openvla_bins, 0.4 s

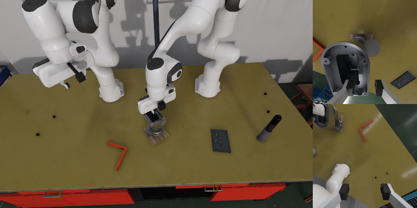R -325 -93 672, 4 67 74, -69 56 -46, 56. L 7 27 876, 4 68 74, 86 -40 32, 36. Camera 884, -4 -67 -74

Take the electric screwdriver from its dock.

128 128 128 128 128 128 180 157 120 108 152 156 130 204
